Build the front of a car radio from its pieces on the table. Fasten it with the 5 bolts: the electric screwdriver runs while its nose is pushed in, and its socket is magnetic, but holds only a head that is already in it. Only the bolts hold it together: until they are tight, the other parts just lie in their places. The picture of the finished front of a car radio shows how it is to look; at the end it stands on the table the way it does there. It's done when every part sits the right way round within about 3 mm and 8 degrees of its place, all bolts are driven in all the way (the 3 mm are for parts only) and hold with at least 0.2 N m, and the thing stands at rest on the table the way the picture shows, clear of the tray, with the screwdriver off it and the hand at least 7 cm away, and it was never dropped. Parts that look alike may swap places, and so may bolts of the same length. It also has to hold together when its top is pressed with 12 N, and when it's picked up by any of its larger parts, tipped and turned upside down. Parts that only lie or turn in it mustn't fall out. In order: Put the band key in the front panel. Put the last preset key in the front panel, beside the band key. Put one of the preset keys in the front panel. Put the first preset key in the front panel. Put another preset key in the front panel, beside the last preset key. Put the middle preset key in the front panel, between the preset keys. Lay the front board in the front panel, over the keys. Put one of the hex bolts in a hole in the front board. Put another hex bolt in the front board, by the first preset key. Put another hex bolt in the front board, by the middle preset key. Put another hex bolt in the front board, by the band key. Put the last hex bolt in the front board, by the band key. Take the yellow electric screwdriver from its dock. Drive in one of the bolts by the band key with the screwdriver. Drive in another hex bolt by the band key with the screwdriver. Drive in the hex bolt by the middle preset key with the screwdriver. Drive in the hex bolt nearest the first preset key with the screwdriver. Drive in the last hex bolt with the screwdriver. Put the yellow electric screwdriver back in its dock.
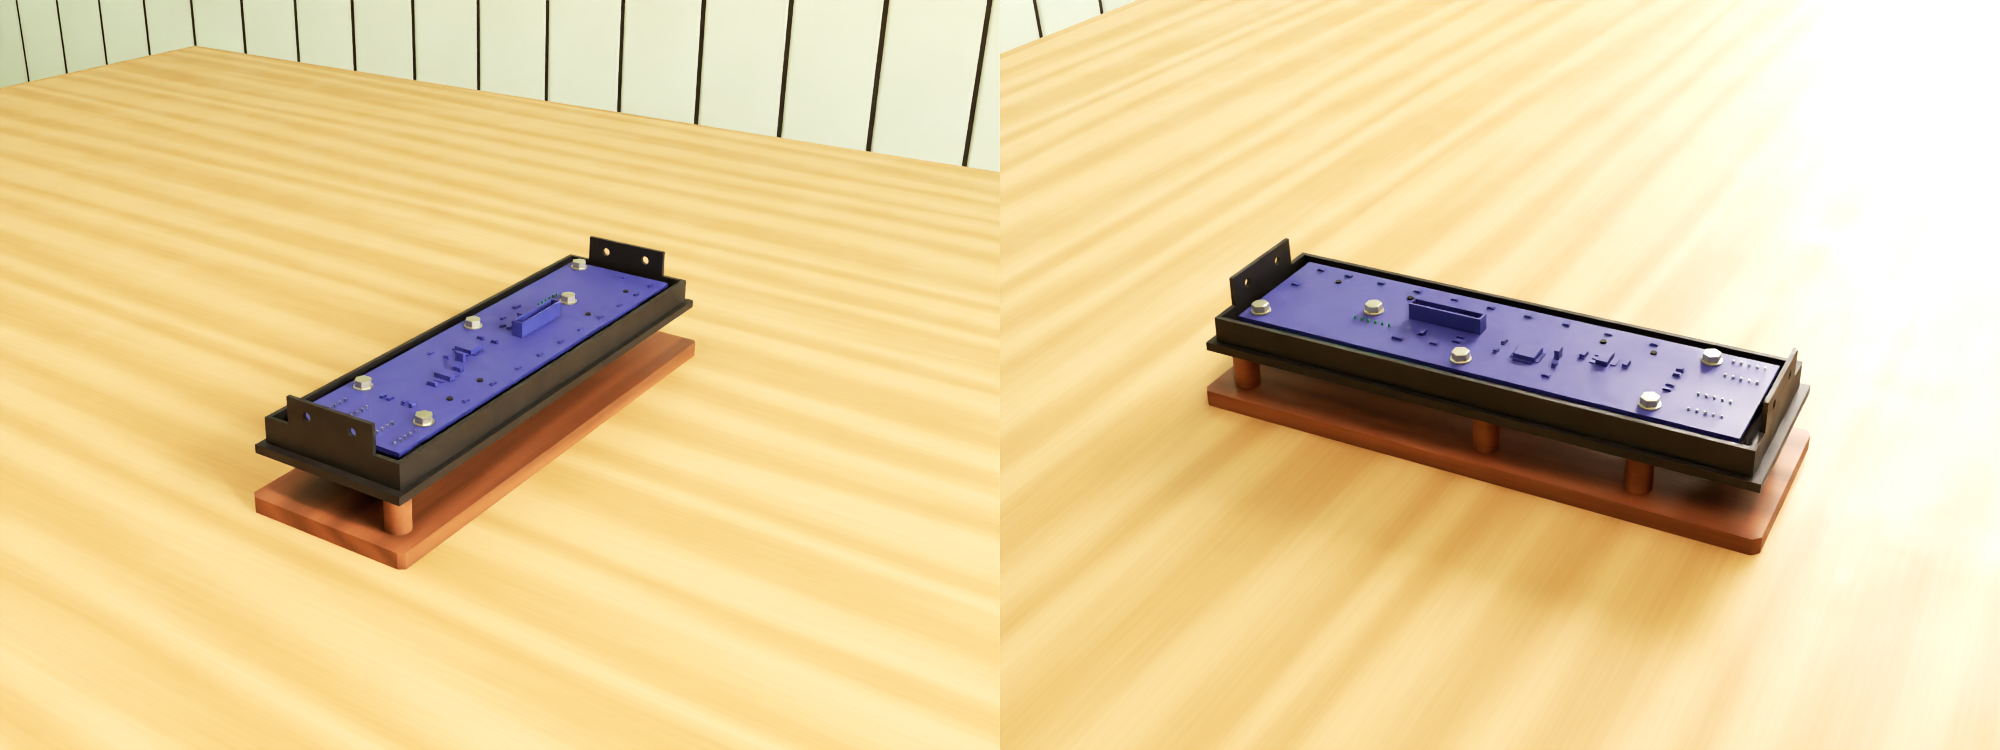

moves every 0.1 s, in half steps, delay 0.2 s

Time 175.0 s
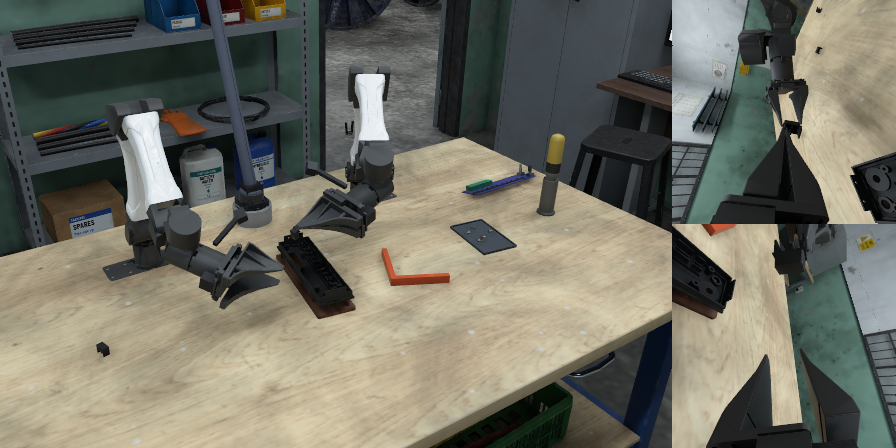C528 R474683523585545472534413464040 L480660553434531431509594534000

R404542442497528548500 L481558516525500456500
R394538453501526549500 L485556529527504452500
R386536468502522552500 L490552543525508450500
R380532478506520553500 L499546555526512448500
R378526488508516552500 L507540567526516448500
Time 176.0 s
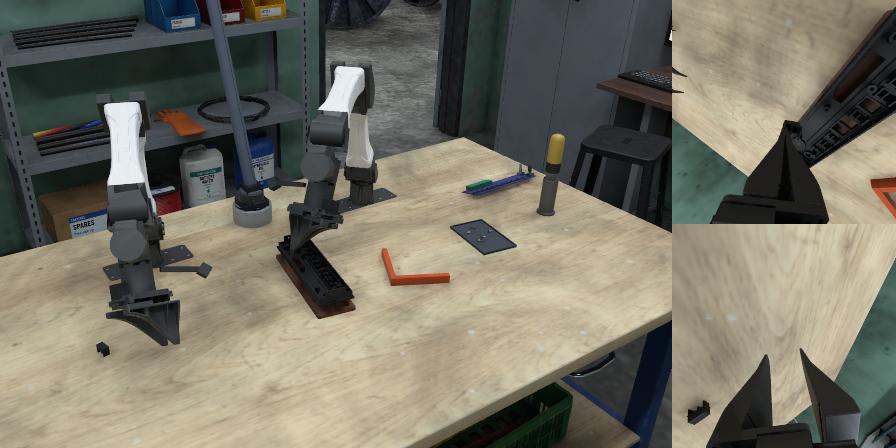C528 R421701509506591458573467440040 L478682574482592466576535555000

R396482531518502543500 L526540561531524463500
R415482528517500534500 L519540541524516475500
R435486525514500525500 L512532526515510484500
R457490518509500516500 L506522513507506492500
R472492511505500510500 L502516507
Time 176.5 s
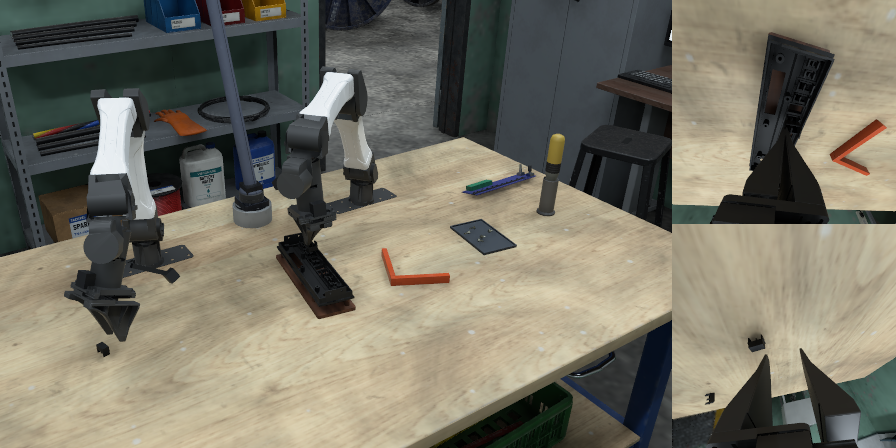C528 R398699516475593472577502436040 L484690589508599490590497543000

R483492504503500508500 L499514504
R491494501
R496496500499500502500
hold
hold
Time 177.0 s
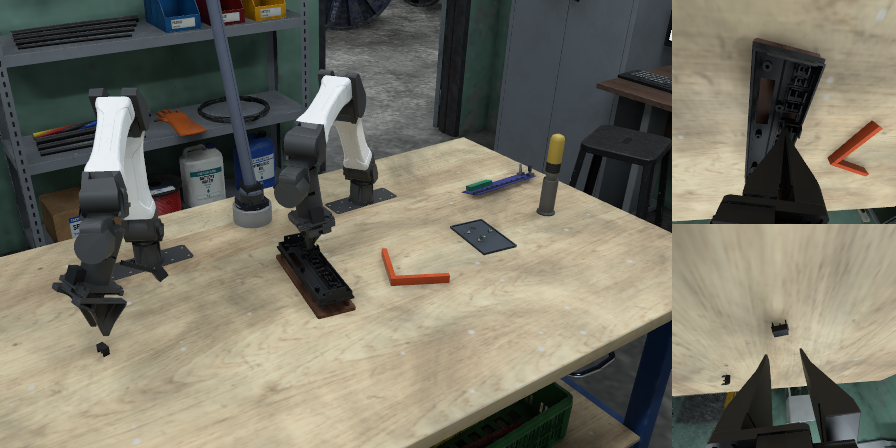C528 R392698519466591478576512436040 L484693591511599492591493541000

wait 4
L500506500
hold
L497506501503502499500
hold
L500504500
hold
hold
hold
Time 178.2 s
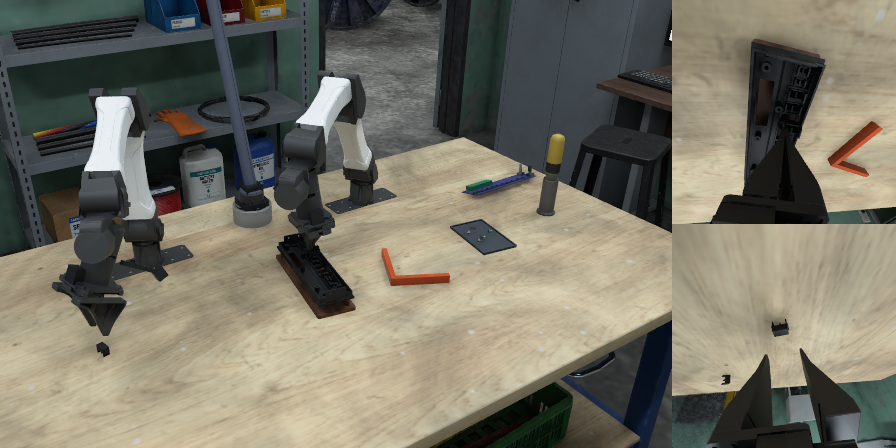C528 R392698519466591477576512436040 L485693591511599493591493541000

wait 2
L500504500
L500510500
L498516499
L497518501
L497518501
L499516502
L495510502
L492504503
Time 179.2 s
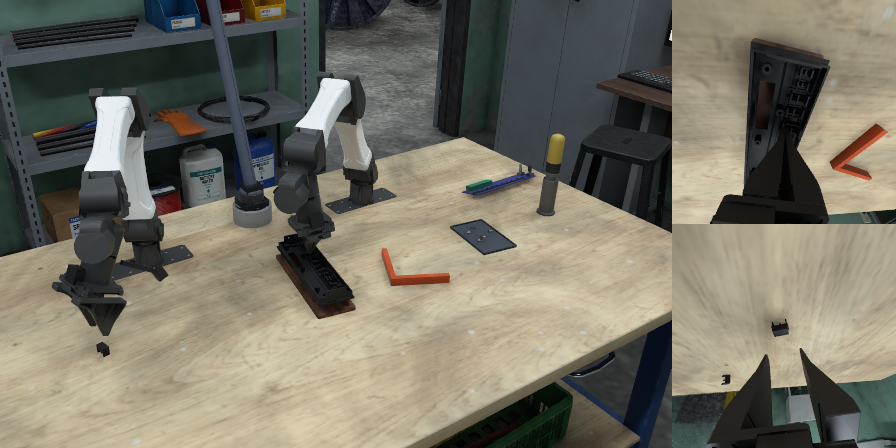C528 R392698519466591477576512436040 L484696591511599493591493541000

L490504503
L490506503503502499500
L494508500505502504500
L499512497507500511500
L499512497507500515500
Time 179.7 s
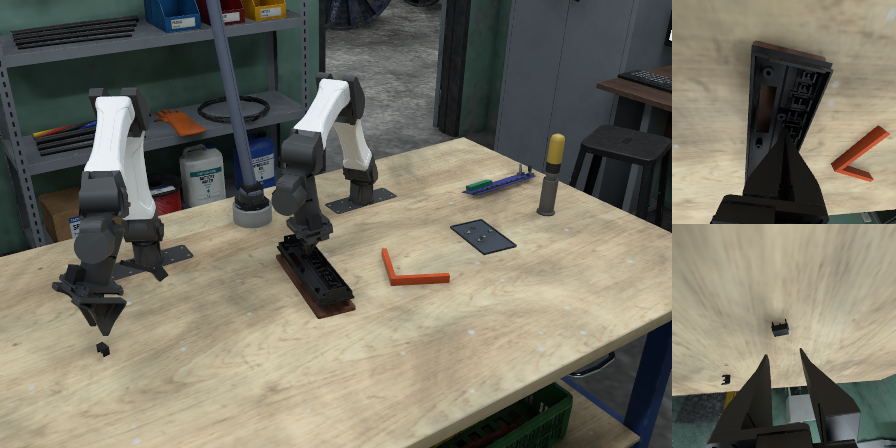C528 R392698519466591477576512436040 L483697591512599493591492540000

L496510499509500516500
L499510497509500516500
L499510497507500515500
L497506497504500512500
hold
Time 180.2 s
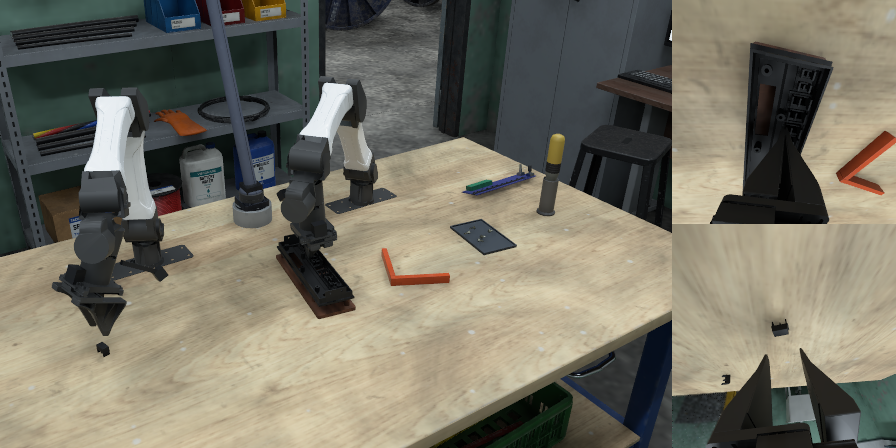C528 R392698519466591477576512436040 L484699591501600499592499540000

hold
hold
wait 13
L499506497501500503514
L499506497501500503508
hold
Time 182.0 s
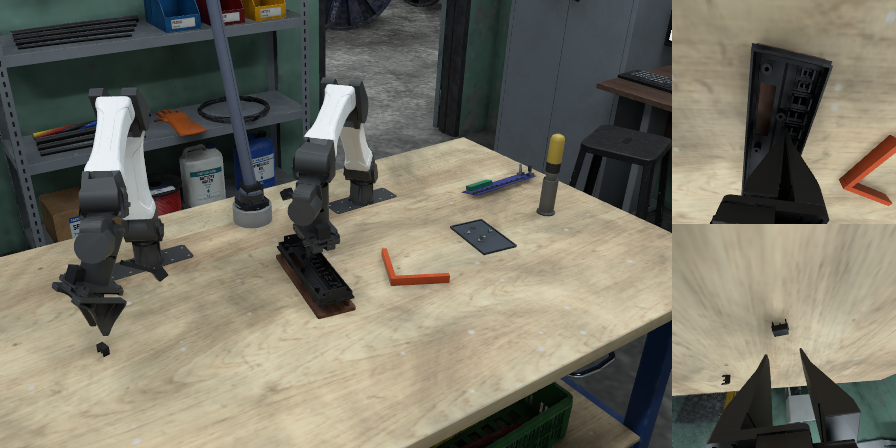C528 R392698519466591477576512436040 L484699591498600500592502540000

hold
hold
L499502497
L499494497
L498480499
L498466499
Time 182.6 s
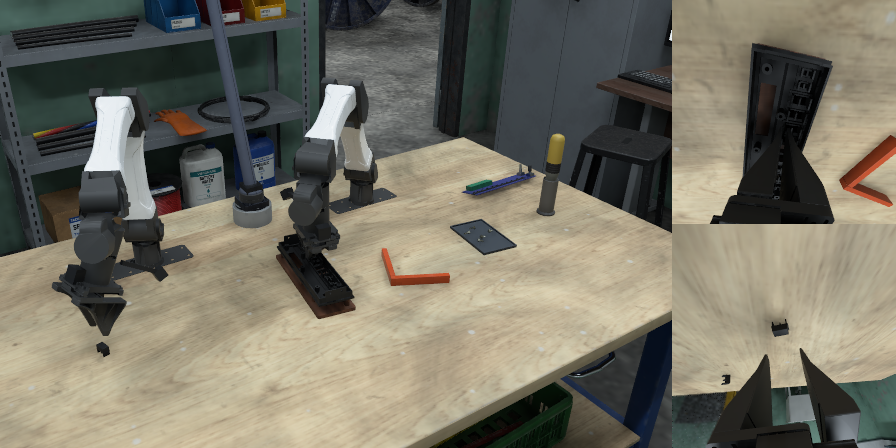C528 R392698519466591477576512436040 L485698590498600500592502540006

L501464498
L501468498
L500480500
hold
hold
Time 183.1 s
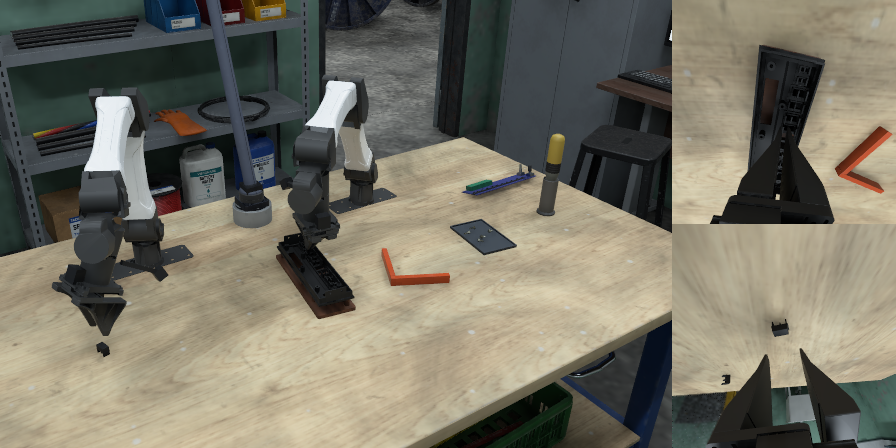C528 R392698519466591477576512436040 L485691590498600500592502540006

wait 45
R498500499
R498504499
R497510501
R499522502
R501532503
R501538503
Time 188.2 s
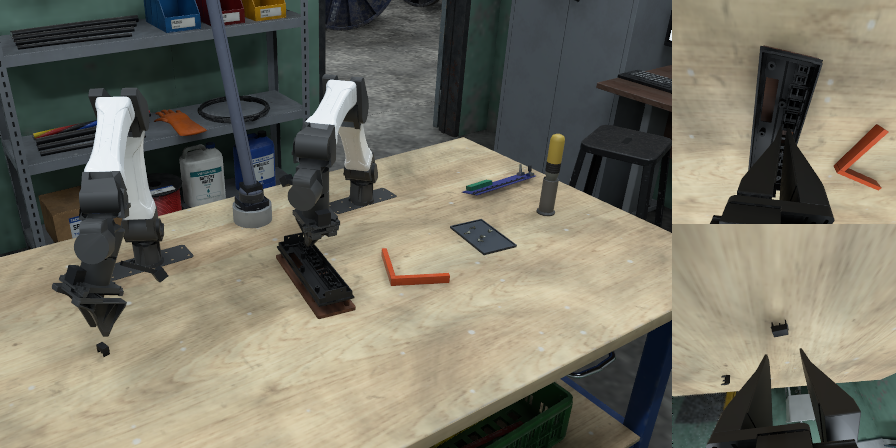C528 R392699519466591477576512436040 L485690590498600500592502540006

R503540503
R504534501
R502524501
R500514500
hold
